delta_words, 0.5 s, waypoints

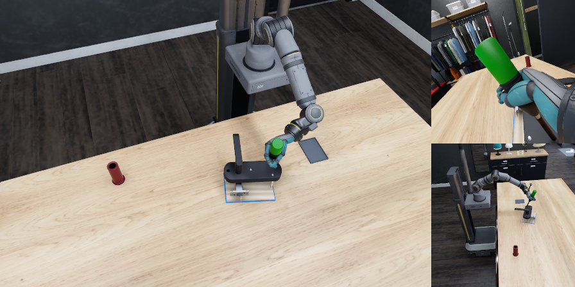R 185 834 571, -15 43 -89, -99 -5 15, 0, tips 13 42 100, 19 48 102, 4 33 101. Base. Camera 1789, 0 79 62, 100 0 0

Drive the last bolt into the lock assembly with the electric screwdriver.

R right 3 up 8 away 12 tipnear 5 tipleft 1t493511494i500493497m501506504
